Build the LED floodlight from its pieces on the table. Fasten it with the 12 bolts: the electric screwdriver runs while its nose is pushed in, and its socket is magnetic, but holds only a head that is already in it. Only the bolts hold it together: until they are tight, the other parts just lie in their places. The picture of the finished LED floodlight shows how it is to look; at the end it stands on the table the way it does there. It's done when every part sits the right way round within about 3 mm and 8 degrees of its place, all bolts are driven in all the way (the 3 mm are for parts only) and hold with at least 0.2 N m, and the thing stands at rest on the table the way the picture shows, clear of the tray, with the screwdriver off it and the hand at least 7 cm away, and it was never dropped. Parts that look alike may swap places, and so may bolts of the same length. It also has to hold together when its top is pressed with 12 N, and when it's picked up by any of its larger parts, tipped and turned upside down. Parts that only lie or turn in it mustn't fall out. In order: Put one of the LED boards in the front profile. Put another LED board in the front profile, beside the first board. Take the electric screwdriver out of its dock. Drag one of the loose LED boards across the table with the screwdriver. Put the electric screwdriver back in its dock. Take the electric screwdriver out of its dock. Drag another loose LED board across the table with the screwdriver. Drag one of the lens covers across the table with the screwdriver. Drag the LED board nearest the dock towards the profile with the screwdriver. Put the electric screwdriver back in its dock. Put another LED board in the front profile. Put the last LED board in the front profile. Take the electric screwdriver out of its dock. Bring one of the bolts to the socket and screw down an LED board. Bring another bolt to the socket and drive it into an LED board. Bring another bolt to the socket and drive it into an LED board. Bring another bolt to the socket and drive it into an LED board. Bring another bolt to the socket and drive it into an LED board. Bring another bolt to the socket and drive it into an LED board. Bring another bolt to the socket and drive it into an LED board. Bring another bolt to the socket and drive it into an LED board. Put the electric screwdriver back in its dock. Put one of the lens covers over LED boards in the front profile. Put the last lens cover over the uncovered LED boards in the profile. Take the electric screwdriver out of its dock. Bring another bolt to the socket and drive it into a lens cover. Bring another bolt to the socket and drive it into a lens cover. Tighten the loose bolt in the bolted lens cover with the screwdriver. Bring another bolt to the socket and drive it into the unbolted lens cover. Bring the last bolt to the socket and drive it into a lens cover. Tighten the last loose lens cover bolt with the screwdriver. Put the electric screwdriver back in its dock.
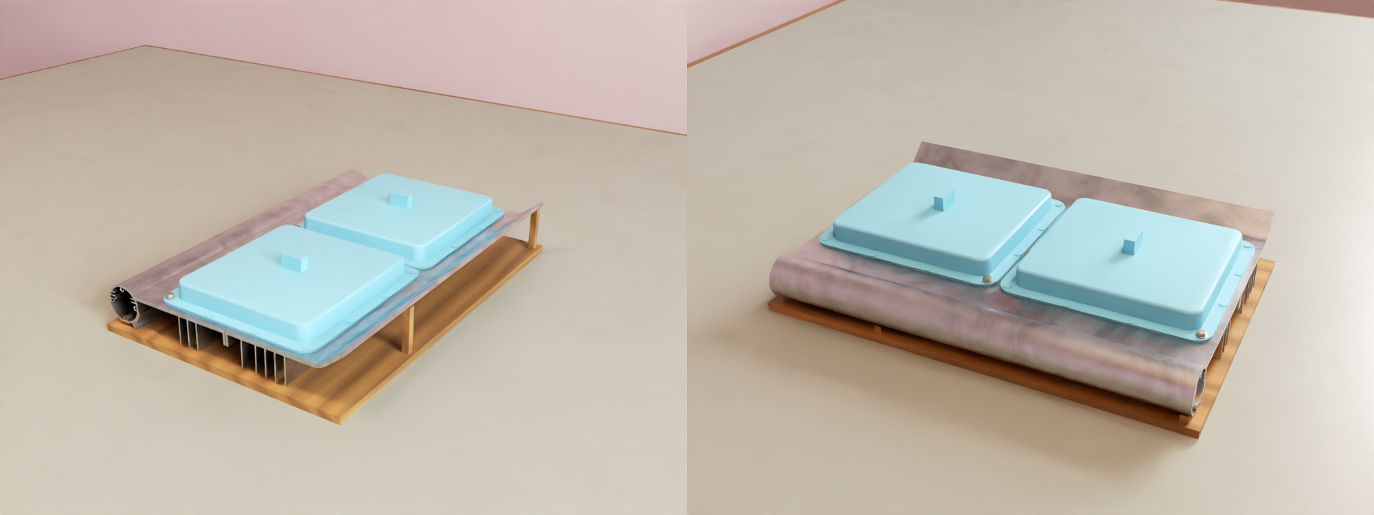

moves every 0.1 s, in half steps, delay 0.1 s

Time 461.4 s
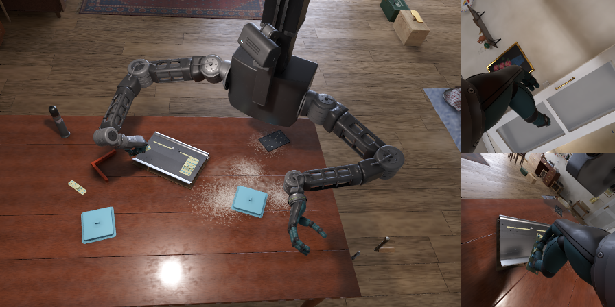C553 R425819480503600503582495557000t518537606i519555607m506545563r490543556e423759546 L593761355565500424576500565075t515498625i521408626m504408625r488408622e666744427

R522518532500468500500
R522516532500472500500e498482513
R520516532502474499500
R516512530500476500500e500482513
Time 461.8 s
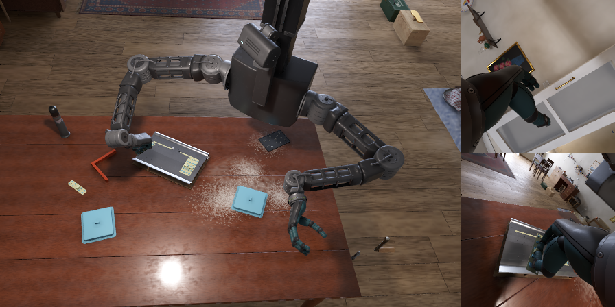C553 R429822486502600504568496573000t518537606i519555607m506545563r490543556e423756549 L593761354565500424576500565075t515498625i521408626m504408625r488408622e666745427

R516512530500480500500
R515510528500482500500e500484513
R516510525502484499500
R513506520500488500500
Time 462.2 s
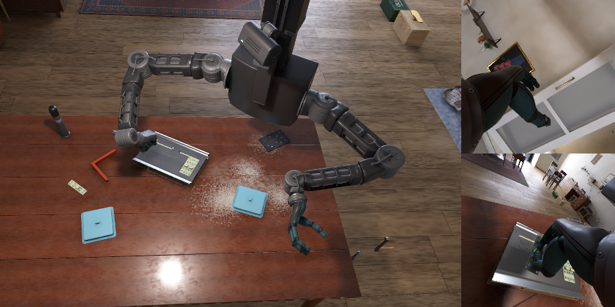C553 R432825493502600504555495583000t518537606i519555607m506545563r490543556e423753552 L593761354565500424576500565075t515498625i521408626m504408625r488408622e666743427

R510506519500490500500e499490512
R510504518500490500500
R508502514500492500500
R507504512
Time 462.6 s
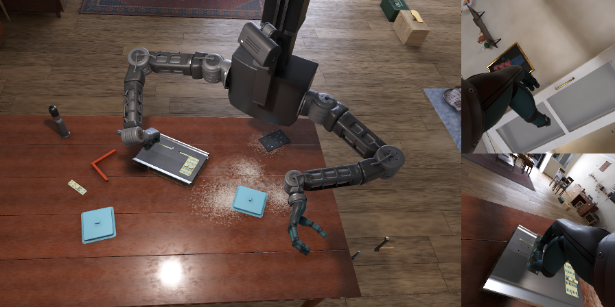C553 R435826497501600504547496588000t518537606i519555607m506545563r490543556e423751555 L593761355565500424576500565075t515498625i521408626m504408625r488408622e666744427

R506502506502498499500
R502500504502498499500
R500500500500498500500t500504499
hold
